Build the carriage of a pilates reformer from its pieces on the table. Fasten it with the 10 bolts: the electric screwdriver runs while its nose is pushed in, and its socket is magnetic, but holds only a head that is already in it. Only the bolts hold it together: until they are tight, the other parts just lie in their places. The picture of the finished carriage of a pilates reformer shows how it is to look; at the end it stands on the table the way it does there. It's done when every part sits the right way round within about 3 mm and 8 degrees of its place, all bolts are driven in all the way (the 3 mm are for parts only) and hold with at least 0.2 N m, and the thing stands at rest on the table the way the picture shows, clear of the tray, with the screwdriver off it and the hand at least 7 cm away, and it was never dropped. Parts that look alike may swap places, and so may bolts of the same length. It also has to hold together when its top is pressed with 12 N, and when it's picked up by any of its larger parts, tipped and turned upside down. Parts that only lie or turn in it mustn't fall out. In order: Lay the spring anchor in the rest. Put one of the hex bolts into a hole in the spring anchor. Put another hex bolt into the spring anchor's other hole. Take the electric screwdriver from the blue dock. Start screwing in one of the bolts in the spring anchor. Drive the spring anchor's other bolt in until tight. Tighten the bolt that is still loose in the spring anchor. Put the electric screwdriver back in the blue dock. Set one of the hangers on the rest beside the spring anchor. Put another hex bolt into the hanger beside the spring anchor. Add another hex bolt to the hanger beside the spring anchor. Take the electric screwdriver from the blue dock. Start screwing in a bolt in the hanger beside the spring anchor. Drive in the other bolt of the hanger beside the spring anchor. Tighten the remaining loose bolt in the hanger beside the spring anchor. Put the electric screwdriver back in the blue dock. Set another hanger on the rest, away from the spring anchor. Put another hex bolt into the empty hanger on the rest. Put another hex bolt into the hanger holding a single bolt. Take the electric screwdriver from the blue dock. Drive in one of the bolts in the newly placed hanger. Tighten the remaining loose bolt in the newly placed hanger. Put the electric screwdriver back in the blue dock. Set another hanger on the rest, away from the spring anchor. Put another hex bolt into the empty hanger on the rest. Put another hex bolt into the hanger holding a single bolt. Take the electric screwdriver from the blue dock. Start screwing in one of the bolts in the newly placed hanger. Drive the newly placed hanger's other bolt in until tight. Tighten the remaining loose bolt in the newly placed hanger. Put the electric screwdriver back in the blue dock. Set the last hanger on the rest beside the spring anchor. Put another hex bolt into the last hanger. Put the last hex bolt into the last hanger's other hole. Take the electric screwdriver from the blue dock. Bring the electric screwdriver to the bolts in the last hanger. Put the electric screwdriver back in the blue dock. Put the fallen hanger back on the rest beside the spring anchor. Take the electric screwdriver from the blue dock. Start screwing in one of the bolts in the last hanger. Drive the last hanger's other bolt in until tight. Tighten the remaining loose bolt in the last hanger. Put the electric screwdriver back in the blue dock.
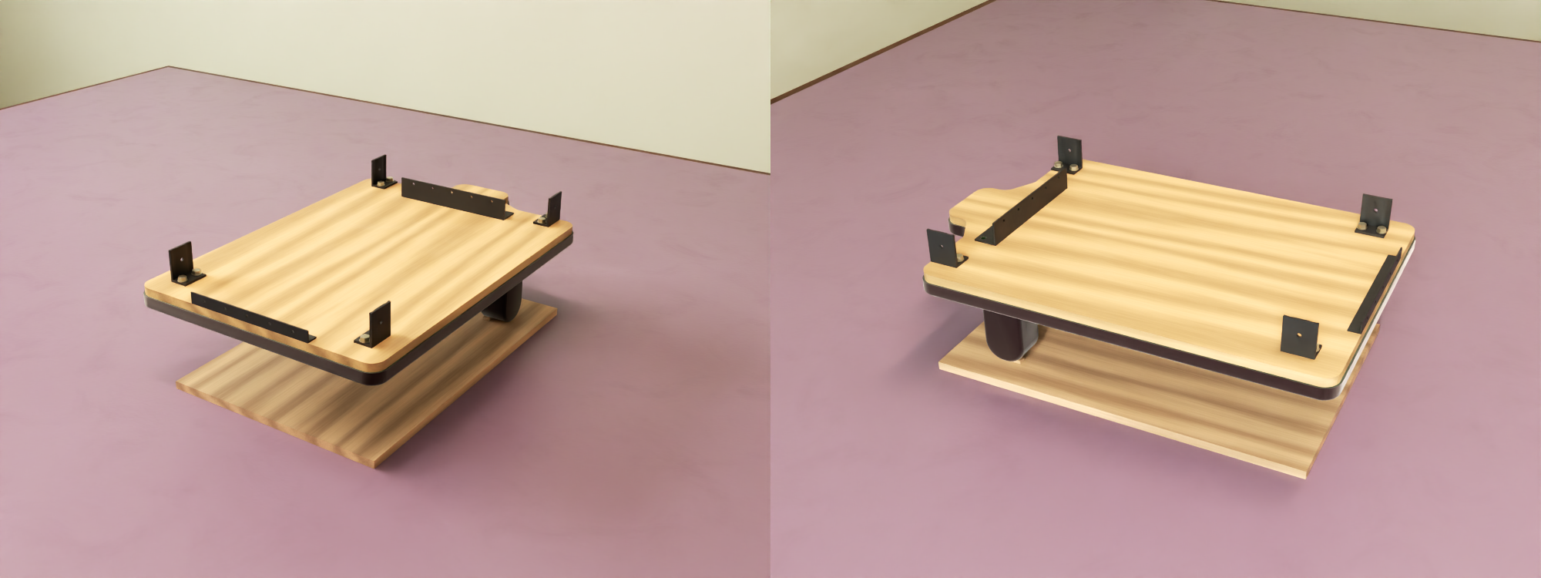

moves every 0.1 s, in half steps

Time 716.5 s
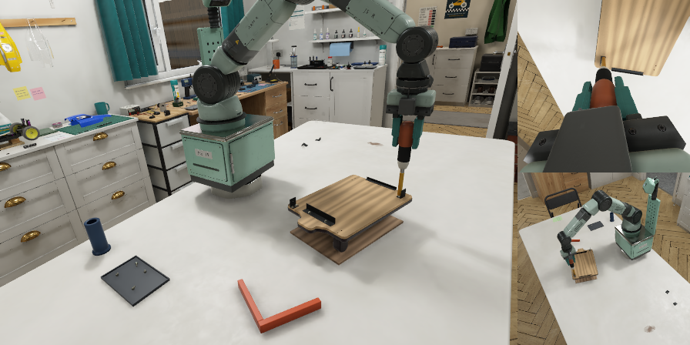C525 R584574436500600500418500557034e526475477

hold
hold
hold
hold
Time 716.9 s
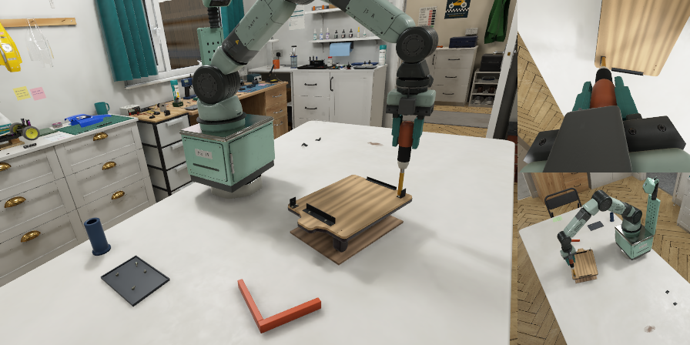C525 R584574436500600500418500557034e526475477

Re505502509
hold
R500500498
R500500498
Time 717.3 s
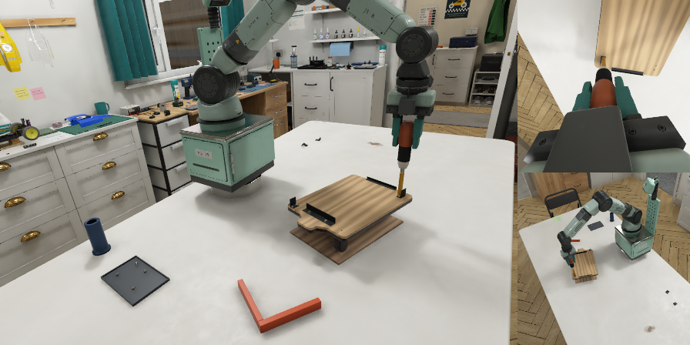C525 R584574436500600500418500557034e527475478

R500500500
R500500502
R498500502
R496500500
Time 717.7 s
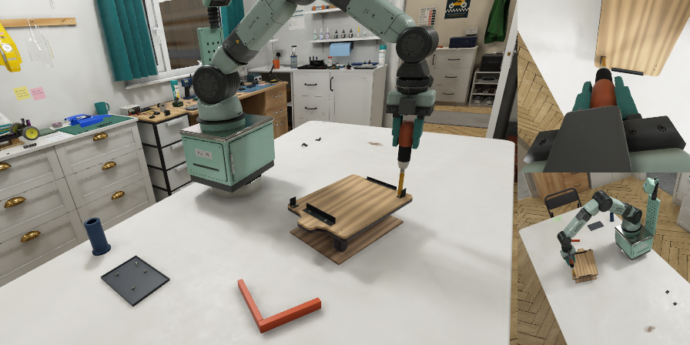C525 R584574436500600500418500557034e527475478

hold
R500500498
hold
R502496500
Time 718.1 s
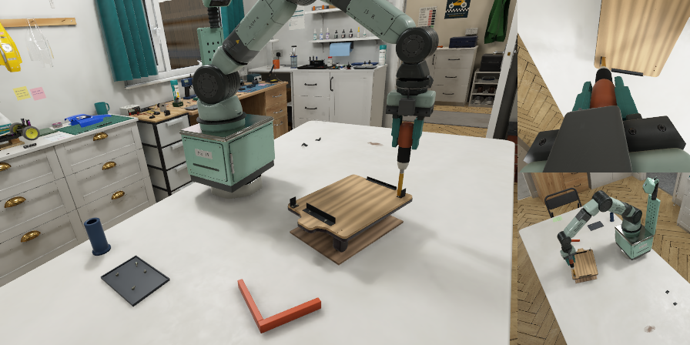C525 R584574436500600500418500557034e527476478

hold
hold
hold
hold
